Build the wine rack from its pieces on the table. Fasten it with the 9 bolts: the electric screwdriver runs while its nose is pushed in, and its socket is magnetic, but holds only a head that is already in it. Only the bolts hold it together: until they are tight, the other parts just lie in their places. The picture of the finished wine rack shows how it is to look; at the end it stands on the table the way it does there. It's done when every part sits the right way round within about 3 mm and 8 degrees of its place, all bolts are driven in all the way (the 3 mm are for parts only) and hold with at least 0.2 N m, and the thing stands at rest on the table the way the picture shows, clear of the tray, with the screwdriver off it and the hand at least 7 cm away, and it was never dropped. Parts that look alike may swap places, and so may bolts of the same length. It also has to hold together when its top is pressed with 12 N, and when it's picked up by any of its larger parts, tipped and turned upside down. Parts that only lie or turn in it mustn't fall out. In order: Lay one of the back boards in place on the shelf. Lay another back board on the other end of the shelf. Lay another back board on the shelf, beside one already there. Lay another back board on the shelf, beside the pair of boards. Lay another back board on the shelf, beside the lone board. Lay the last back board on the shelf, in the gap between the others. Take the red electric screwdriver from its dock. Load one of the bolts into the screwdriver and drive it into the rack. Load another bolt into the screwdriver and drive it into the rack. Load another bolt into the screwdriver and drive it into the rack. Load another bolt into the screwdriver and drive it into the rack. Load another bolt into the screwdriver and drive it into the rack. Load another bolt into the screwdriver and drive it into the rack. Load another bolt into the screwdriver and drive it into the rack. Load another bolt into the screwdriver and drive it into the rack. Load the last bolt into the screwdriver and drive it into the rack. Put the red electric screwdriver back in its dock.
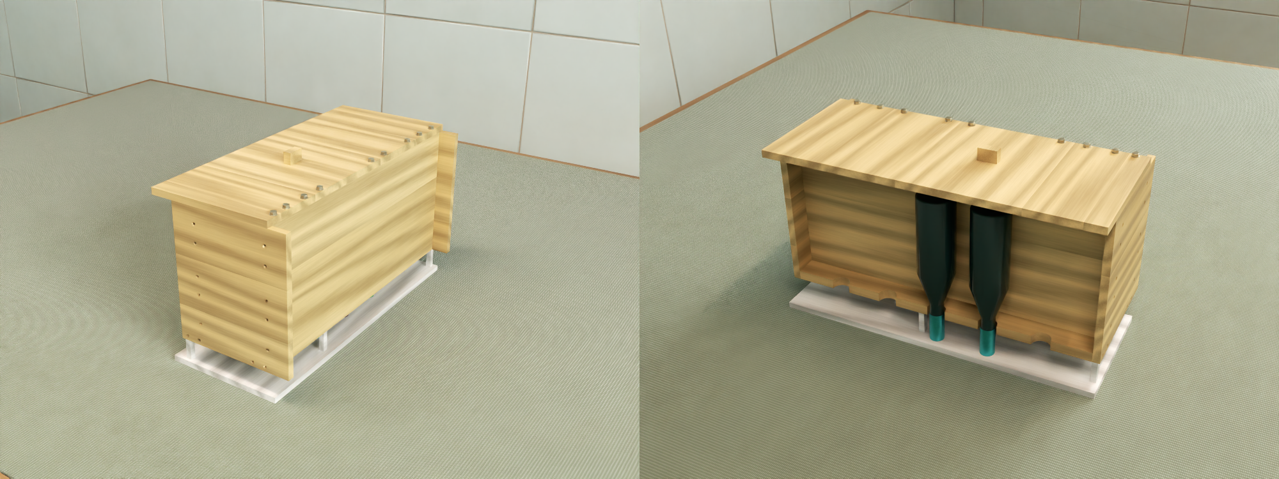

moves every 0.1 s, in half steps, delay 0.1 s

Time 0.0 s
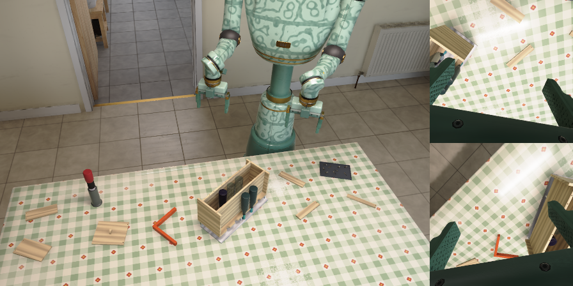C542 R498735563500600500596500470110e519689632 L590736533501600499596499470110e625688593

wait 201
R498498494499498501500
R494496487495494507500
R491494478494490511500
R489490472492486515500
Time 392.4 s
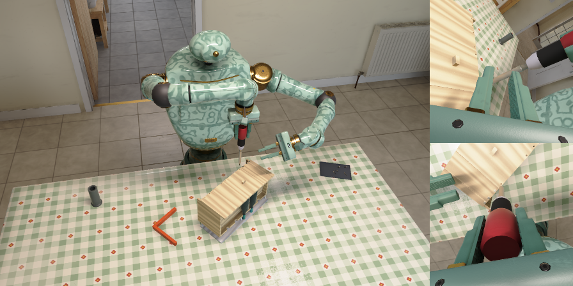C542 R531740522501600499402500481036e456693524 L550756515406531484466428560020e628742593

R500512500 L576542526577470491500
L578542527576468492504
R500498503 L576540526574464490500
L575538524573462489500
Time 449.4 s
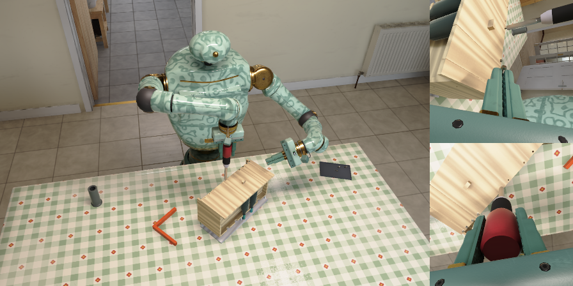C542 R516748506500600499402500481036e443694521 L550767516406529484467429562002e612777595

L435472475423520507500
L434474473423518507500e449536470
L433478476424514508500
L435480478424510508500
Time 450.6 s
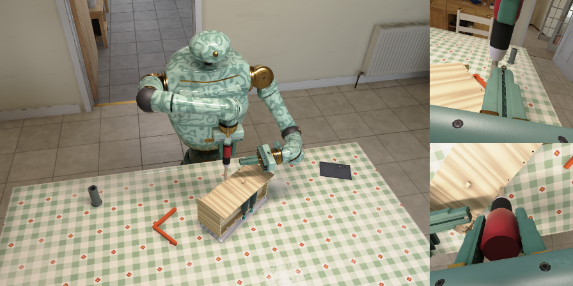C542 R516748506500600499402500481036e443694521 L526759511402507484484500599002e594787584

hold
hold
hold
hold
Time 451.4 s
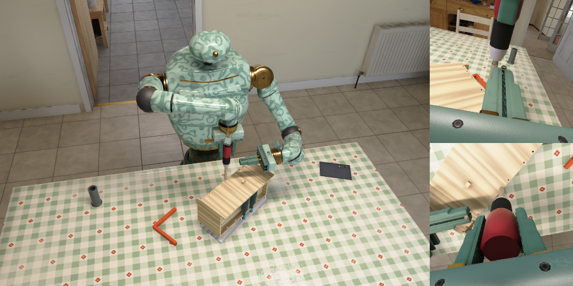C542 R516748506500600499402500481036e443694521 L527759511402507484484500599002e594787584

R499492501
R499494501
hold
hold
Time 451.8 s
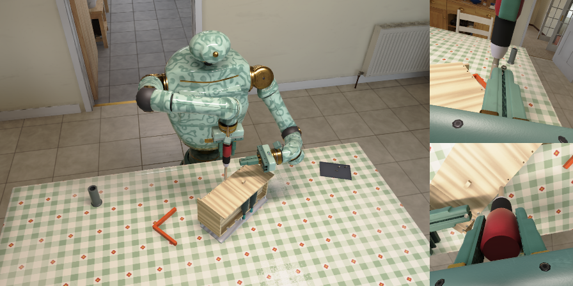C542 R516747506501600499402500481036e443693521 L527759510402507484484500599002e594787584

hold
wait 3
R500498500
R503498500
R503500500
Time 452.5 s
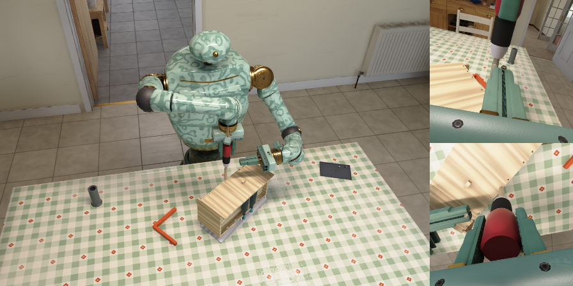C542 R516747506500600500402500481036e443693521 L527759510402507484484500599002e594787584

R501500499
R501500499
hold
hold
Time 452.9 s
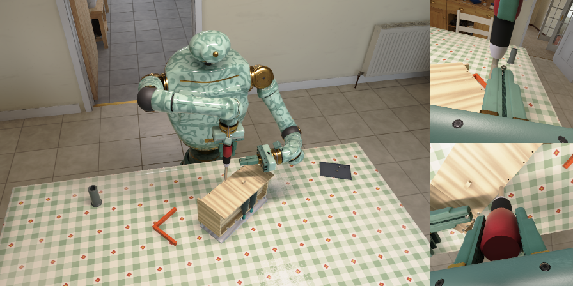C542 R516747506500600500402500481036e444693521 L527759510402507484484500599002e594787584

R499500501
R497500503
hold
hold
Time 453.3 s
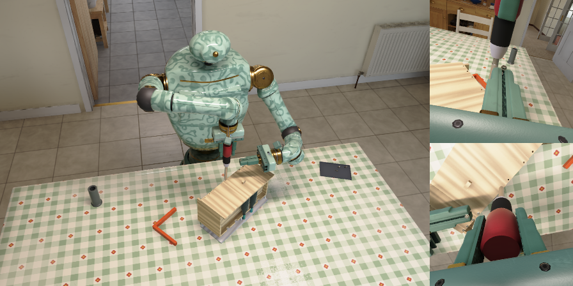C542 R516747506501600500402500481036e443693521 L527759510402507484484500599002e594787584

hold
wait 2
R501500501
R503498503
R504498502
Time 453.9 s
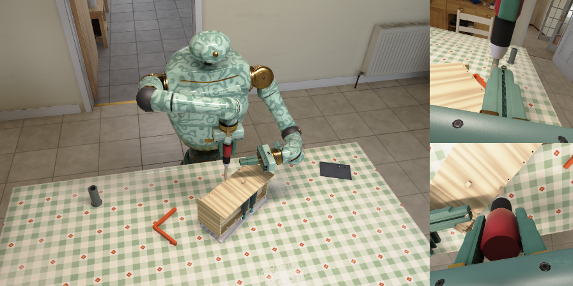C542 R516747506500600499402500481036e443693521 L527759510402507484484500599002e594787584

hold
hold
R501500501
hold
R497500500
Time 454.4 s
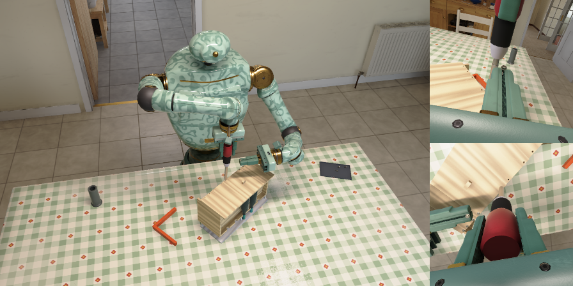C542 R516747506500600499402499481036e444693522 L527759510402507484484500599002e594787584

hold
hold
hold
hold
Re500494503
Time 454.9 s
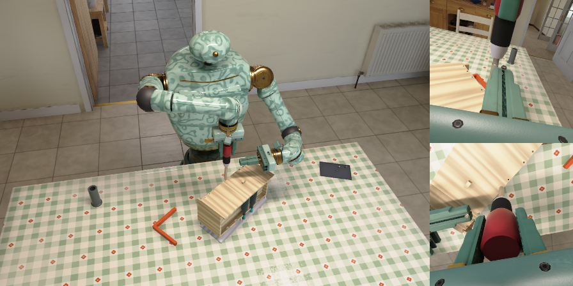C542 R516747506500600500402500481036e443693521 L527759510402507484484500599002e594787584

hold
R499498499
hold
R497500497
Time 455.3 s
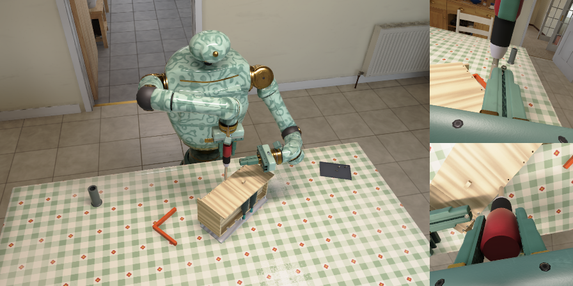C542 R516747506500600500402500481036e443692522 L527759510402507484484500599002e594787584

hold
R499498499
R500498497
R500498500
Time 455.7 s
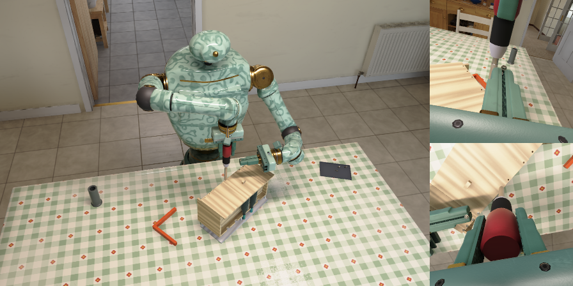C542 R516747505501600501402501481036e443693522 L527759510402507484484500599002e594787584

R501500504
hold
hold
hold
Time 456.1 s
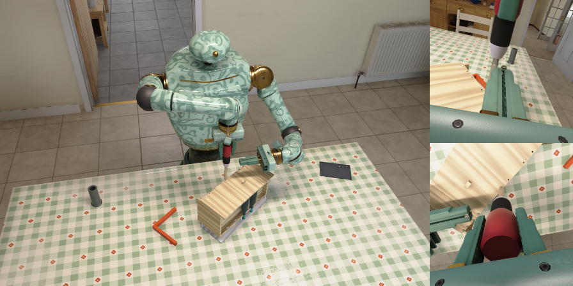C542 R516747506500600500402500481036e443692522 L527759510402507484484500599002e594787584

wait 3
R499504501
R499506501
hold
hold
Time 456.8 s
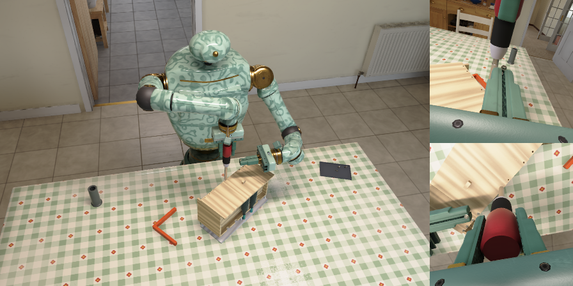C542 R516747506501600499402501481036e443693522 L527759510402507484484500599002e594787584

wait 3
R500506500
R500508500
hold
hold
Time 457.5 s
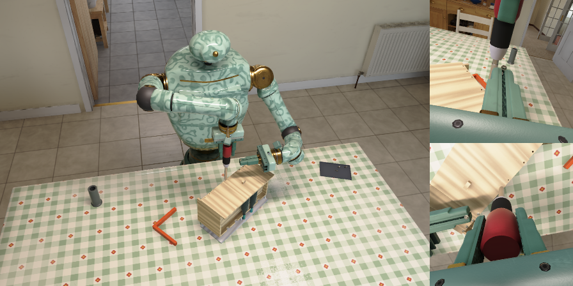C542 R516747506500600499402500481036e443693522 L527759511402507484484500599002e594787584

R500508500
hold
hold
hold
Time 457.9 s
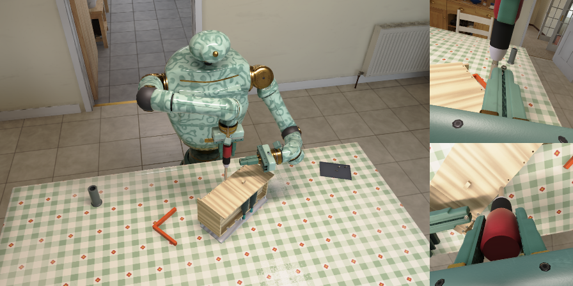C542 R516747506500600499402500481036e443693522 L527759511402507484484500599002e594787584

R499508501
hold
hold
R500508500
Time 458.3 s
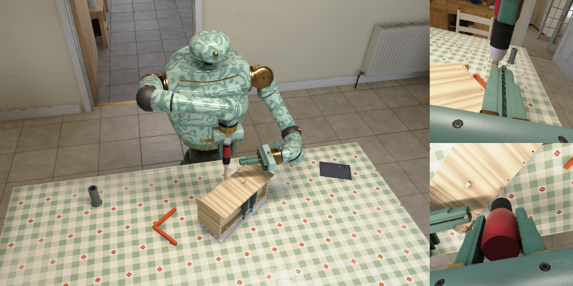C542 R516748506501600499402500481036e443693521 L527759511402507484484500599002e594787584

hold
hold
hold
hold
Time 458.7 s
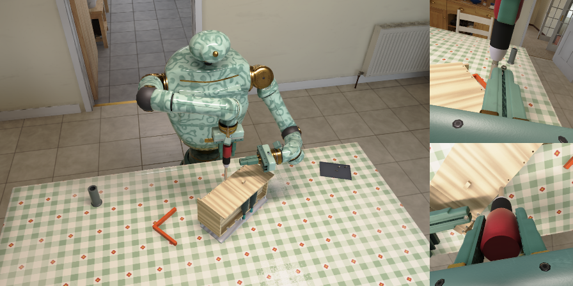C542 R516748506500600499402500481036e443693521 L527759511402507484484500599002e594787584

hold
hold
hold
hold
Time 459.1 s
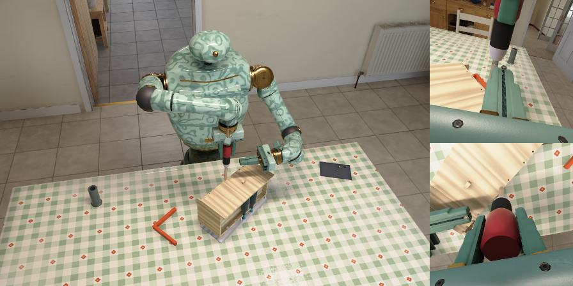C542 R516748506500600499402500481036e443693521 L527759511402507484484500599002e594787584

hold
hold
hold
hold
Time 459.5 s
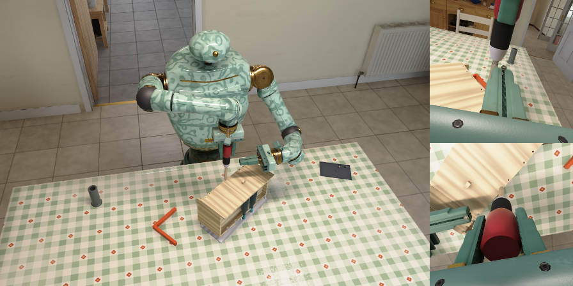C542 R516748506501600499402500481036e443693521 L527759511402507484484500599002e594787584

hold
hold
hold
hold
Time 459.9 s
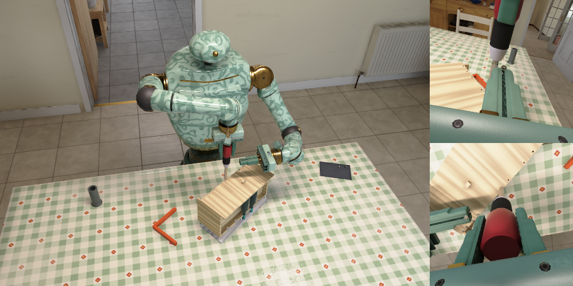C542 R516748506500600499402500481036e443693521 L527759511402507484484500599002e594787584

hold
R500510500
hold
hold
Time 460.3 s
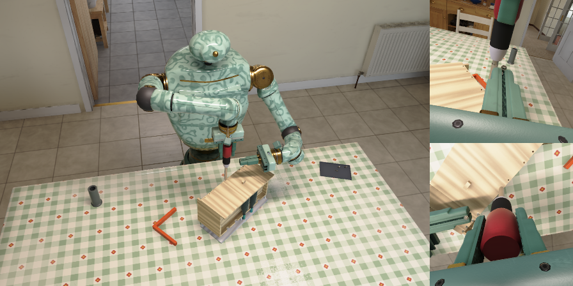C542 R516748506500600499402500481036e443693521 L527759511402507484484500599002e594787584

hold
R500508500
hold
hold
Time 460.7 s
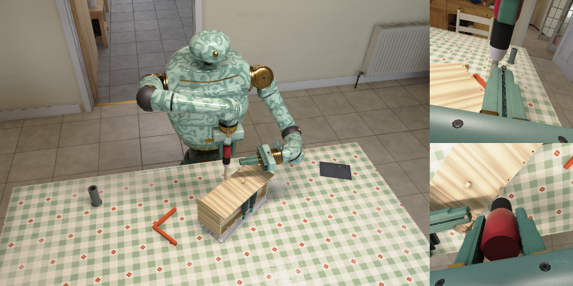C542 R516748506500600499402500481036e443693521 L527759511402507484484500599002e594787584

hold
hold
hold
hold
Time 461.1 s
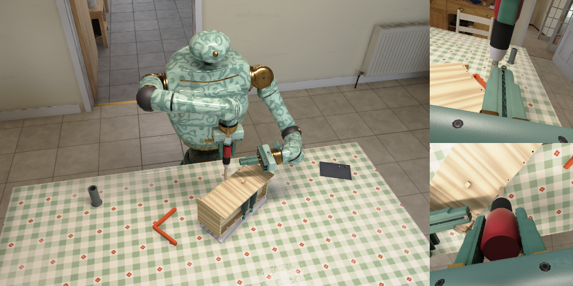C542 R516748506500600499402500481036e443693522 L527759511402507484484500599002e594787584

hold
hold
R500502500
R497494500
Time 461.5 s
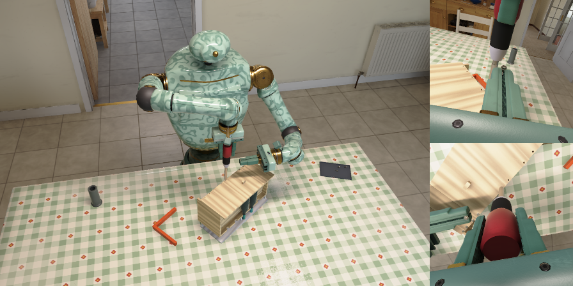C542 R516747506500600499402500481036e443693522 L527759511402507484484500599002e594787584

R497494500
hold
hold
hold
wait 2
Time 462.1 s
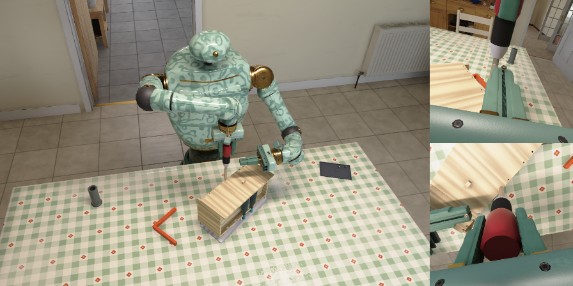C542 R516747506501600500402501481036e442692522 L527759510402507484484500599002e594787584

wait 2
R501500499
hold
R503498500
R503500500
hold
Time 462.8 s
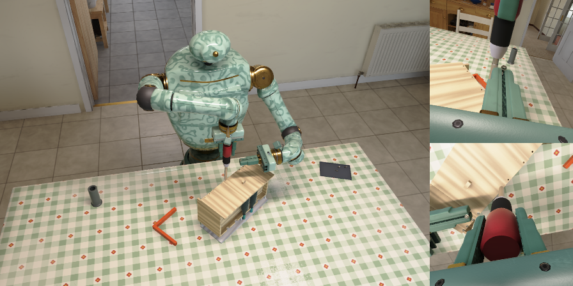C542 R516747506500600500402500481036e443692522 L527759510402507484484500599002e594787584

R501498499
R499498501
R497498503
hold
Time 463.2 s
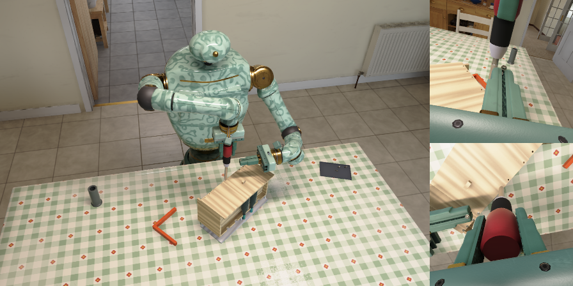C542 R516747506500600500402500481036e443692522 L527759510402507484484500599002e594787584

hold
hold
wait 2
R501500501
R503500503
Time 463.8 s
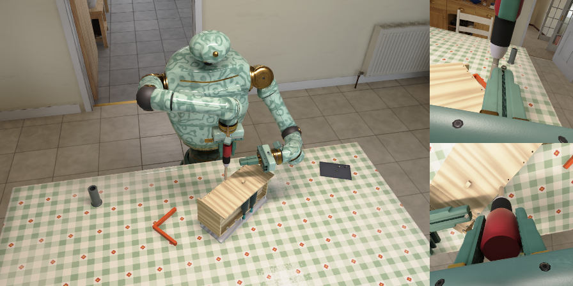C542 R516747506500600500402500481036e443692522 L527759510402507484484500599002e594787584

hold
R503500503
hold
hold
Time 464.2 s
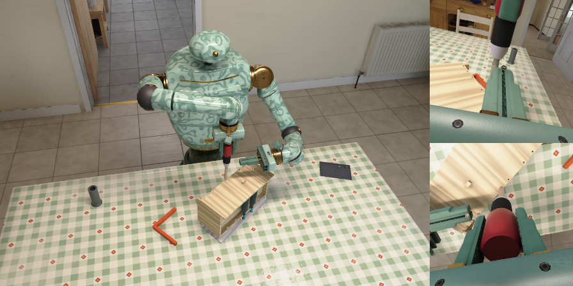C542 R516747506500600499402499481036e444692522 L527759510402507484484500599002e594787584

R500498500
R497498500
hold
R497498500
